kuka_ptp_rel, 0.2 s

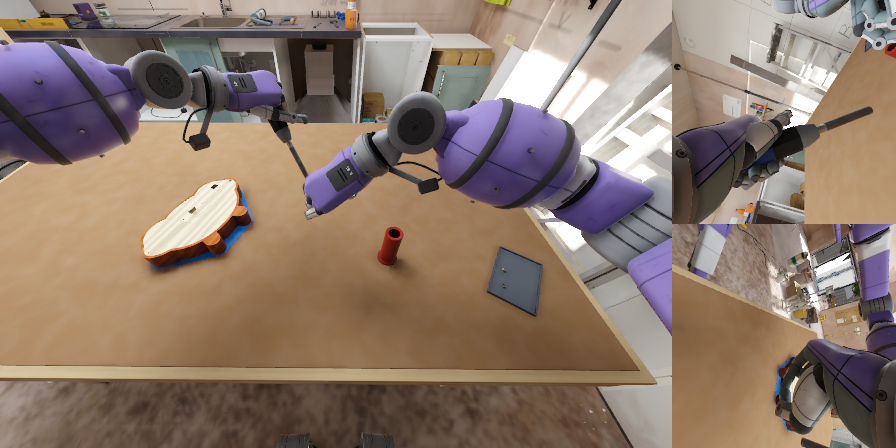R joints 100 36 -70 107 94 -60 -74, 489 29 936, 47 28 -83, -59 80 -6, 0, tips 17 39 106, 19 51 108, 7 45 63, -10 43 56. L joints 121 50 -92 90 105 -21 -53, 677 121 1021, 66 -14 -74, -21 91 -36, 0, tips 63 -97 79, 21 -30 76, 5 -28 63, -11 -27 56. Torso joints 379. Base. Head 0 50. Camera 179 0 1254, 64 0 -77, 0 -100 0

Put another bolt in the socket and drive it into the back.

R: PTP_REL {A1 -0.13, A2 0.02, A3 -0.05, A4 0.00, A5 -0.05, A6 0.08, A7 -0.05}
L: PTP_REL {A1 -3.78, A2 -1.41, A3 5.04, A4 -1.04, A5 8.37, A6 -2.54, A7 -7.58}
L: GRIP(0.4)
SET_torso({t1 0.8})
